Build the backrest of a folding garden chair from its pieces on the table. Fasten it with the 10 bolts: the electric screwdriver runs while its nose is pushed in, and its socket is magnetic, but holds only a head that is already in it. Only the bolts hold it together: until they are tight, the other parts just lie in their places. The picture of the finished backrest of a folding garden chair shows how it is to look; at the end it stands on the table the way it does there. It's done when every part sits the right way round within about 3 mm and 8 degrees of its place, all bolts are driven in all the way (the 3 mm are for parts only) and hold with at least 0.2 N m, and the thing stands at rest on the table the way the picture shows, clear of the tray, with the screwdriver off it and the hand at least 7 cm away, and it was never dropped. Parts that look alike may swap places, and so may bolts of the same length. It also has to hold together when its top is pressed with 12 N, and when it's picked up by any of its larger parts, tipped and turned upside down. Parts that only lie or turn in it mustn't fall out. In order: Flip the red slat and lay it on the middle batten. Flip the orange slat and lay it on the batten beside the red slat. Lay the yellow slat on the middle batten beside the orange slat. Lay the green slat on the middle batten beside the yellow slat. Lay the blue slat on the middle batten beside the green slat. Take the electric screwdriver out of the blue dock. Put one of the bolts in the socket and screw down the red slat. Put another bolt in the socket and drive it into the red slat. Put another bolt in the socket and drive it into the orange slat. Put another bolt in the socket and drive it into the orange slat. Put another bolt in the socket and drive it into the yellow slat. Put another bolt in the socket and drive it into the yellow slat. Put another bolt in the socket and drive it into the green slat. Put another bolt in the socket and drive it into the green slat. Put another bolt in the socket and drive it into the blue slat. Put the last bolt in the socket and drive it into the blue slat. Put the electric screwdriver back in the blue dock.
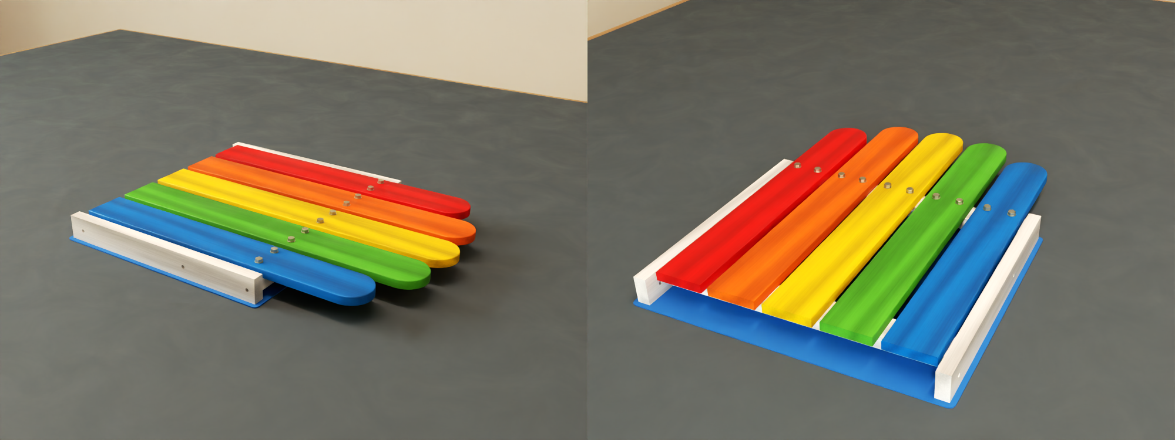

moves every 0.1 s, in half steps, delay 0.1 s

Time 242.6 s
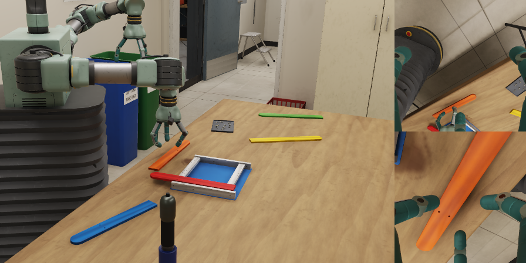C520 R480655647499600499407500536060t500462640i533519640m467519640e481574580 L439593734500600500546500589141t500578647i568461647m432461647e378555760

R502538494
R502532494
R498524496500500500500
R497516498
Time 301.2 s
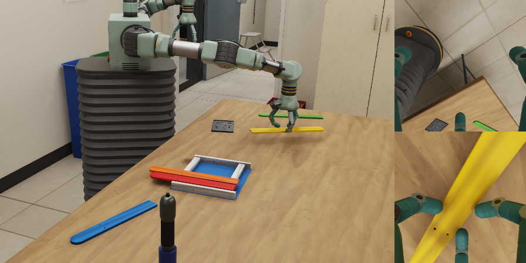C520 R597654695499600500482499598043t500467634i523516632m477516632e531575677 L492593875500600500546500589141t500578647i568461647m432461647e430555902

R482474484501466498500
R472474477500444500500
R463476469500424500500
R457480464503408500500
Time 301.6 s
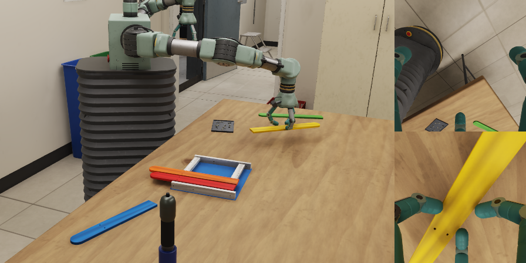C520 R594650693500600501459499591043t500467634i523516632m477516632e529570670 L492593875500600500546500589141t500578647i568461647m432461647e430555902

R451486458503398500500
R450490457503394500500
R449492458503392500500
R450492460503390500500
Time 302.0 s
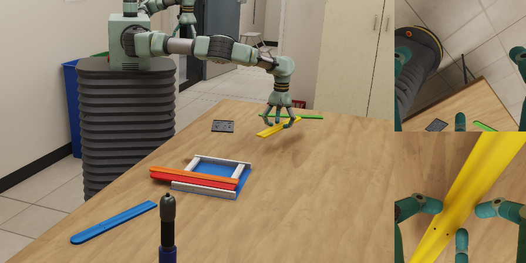C520 R587648686499600501418499557043t500467634i523516632m477516632e524568660 L492593875500600500546500589141t500578647i568461647m432461647e430555902

R450496460504390498500
R449498458504390498500
R447502457504392498500
R449502458502392497500
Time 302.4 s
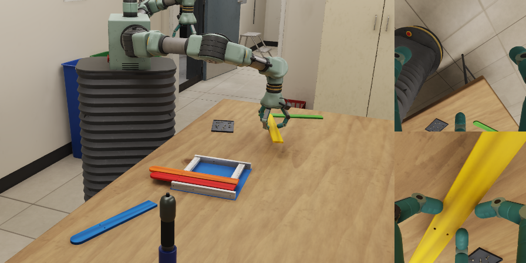C520 R577647678499600503401499484043t500467634i523516632m477516632e516565648 L492593875500600500546500589141t500578647i568461647m432461647e430555902

R450504460502392497500
R450506460502392497500
R450508460502392497500e466494466
R451510458502392497500
